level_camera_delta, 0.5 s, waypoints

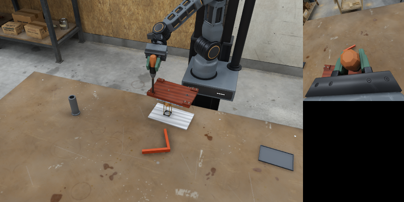R 5 645 998, -23 48 -84, -96 0 26, 29. Base. Camera 979, 0 65 76, 100 0 0

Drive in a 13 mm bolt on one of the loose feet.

R500487499500494500471 B500500500
